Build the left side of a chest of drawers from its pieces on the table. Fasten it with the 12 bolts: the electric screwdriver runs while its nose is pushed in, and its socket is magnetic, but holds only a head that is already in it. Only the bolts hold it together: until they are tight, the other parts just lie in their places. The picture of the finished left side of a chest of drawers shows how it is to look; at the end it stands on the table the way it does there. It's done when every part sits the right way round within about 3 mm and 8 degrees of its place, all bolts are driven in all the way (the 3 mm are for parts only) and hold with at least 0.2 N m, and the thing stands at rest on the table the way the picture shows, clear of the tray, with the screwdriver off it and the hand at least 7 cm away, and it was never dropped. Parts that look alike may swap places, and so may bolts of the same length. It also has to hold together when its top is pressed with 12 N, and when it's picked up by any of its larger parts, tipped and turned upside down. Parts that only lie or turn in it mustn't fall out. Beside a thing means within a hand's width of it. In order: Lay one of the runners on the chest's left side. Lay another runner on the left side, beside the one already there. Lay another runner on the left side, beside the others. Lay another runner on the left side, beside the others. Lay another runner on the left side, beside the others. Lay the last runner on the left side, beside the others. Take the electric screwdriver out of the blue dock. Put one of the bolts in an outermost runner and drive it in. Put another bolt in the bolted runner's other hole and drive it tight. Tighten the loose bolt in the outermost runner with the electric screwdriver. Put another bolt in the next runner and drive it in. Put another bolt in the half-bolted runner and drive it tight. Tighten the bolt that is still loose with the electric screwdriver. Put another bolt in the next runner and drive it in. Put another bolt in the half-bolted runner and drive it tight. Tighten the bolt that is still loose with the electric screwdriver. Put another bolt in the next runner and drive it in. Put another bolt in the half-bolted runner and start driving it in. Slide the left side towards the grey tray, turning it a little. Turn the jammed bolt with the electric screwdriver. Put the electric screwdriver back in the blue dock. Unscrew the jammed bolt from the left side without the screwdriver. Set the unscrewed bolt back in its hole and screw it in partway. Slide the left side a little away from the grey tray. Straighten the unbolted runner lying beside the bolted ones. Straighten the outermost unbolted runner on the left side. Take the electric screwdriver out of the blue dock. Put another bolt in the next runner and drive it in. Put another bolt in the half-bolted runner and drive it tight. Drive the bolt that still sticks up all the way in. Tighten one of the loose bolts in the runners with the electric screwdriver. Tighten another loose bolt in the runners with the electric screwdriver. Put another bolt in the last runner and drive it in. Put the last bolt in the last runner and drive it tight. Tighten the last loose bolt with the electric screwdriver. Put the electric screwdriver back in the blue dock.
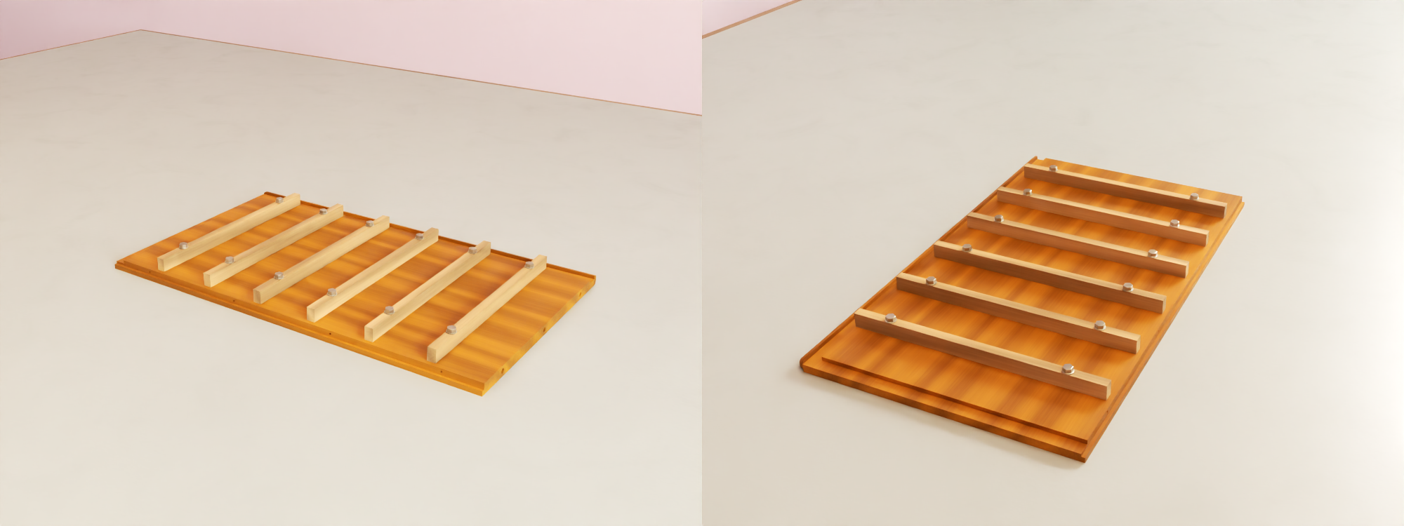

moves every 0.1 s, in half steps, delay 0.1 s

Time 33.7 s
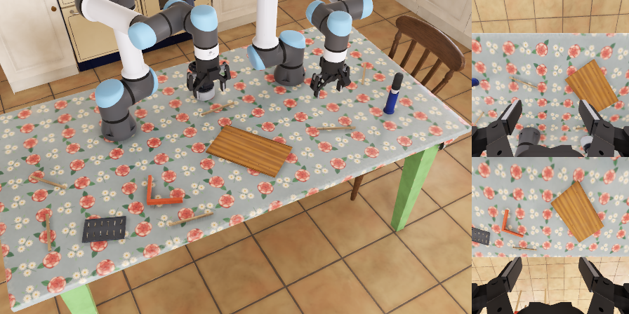C547 R474751556500600499591500542085 L578770577500600500409500458085

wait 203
L493502501500498500500
L479508502500492500500
L458514501500486500500
L437522503500478500500
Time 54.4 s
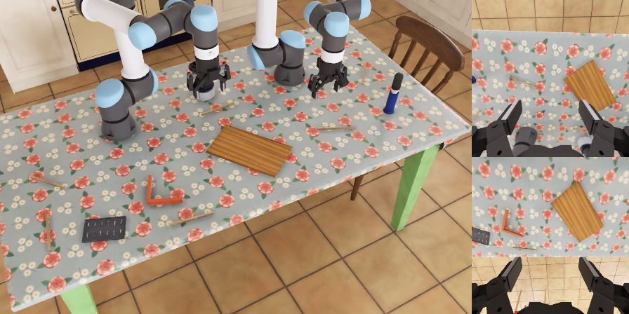C547 R474751556500600499591500542085 L575771578500600500411500454085

L419528506500472500460
L406532509500466500460
L401536516500464500460
L398536523499464502480
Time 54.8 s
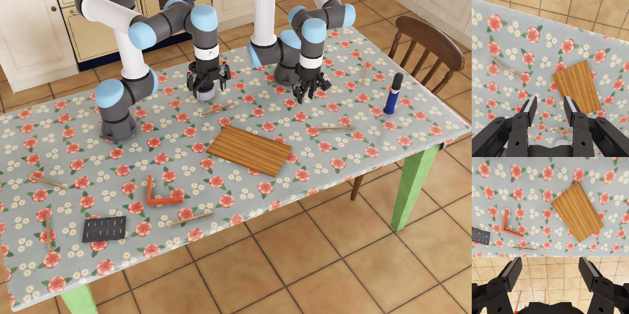C547 R474751556500600499591500542085 L556777579500600500424500435037

L400536528499464502500
L404538534499464502500
L411540539500464500500
L411542544500464500500
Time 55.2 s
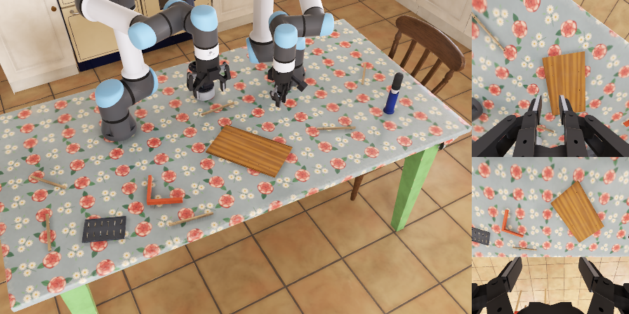C547 R474751556500600499591500542085 L535786586500600500445500417028

L416542548499464502500
L419544556499464502500
L422546562499464502500
L426548564499466502500
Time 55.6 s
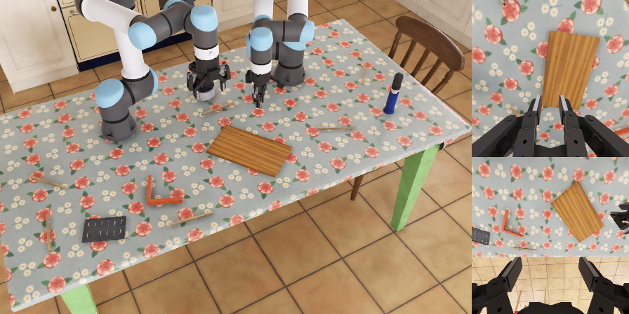C547 R474751556500600499591500542085 L516795597500600500469501405028

L430552565499466502500
L435554568499466502500
L440554572499466502500
L446554577499466502500
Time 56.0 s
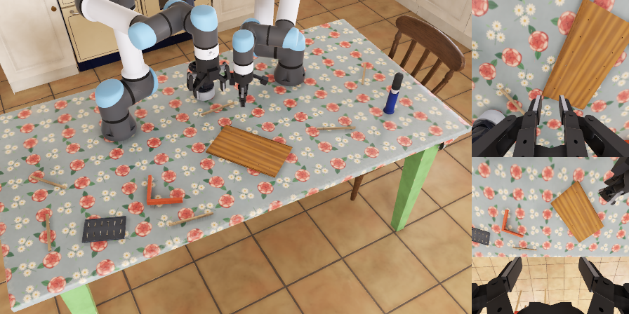C547 R474751556500600499591500542085 L501807612500600500495500400028

L449556580499466502500
L454554580501466503500
L460554581502466501500
L467558586500466500500
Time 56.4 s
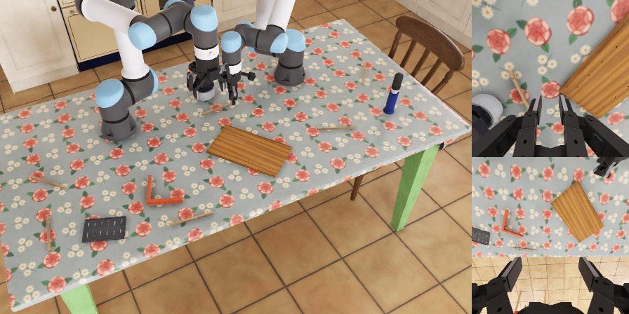C547 R474751556501600499591500542085 L490819629500600500522500402028

L473556582499468502500
L479550574501472503500
L483538558501478503500
L489524539500484500500
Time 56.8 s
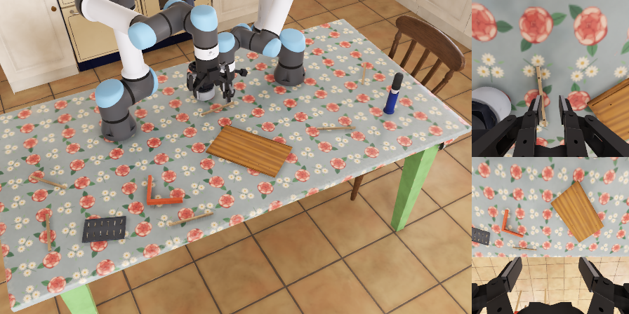C547 R474751556501600499591500542085 L484831646500600500543500410028

L495514522500492500500
hold
hold
hold
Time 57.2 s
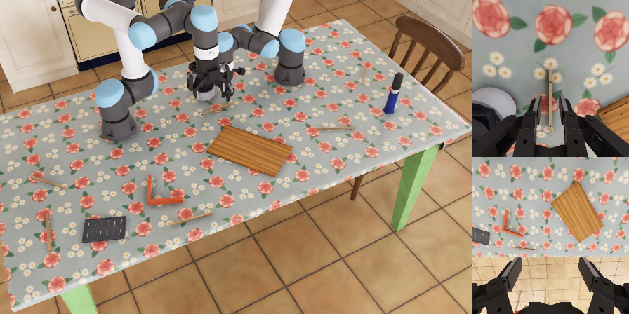C547 R474751556500600499591500542085 L483833650500600500548500412028

hold
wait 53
L500506500
L502518501
L504530502
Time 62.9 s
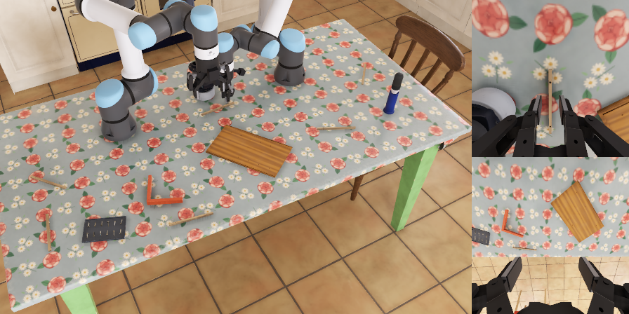C547 R474751556500600499591500542085 L483834650500600500548500412028

L504536502
L502534501
L502528501
L500518500
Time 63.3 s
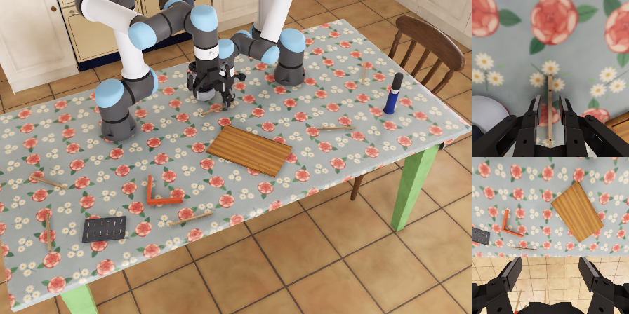C547 R474751556500600499591500542085 L484842651500600500548500412028

hold
hold
hold
L500500500500500500472
hold
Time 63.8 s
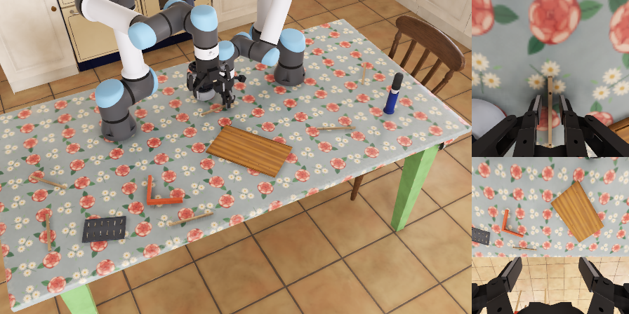C547 R474751556500600499591500542085 L484843651500600500548500412028

hold
hold
hold
hold
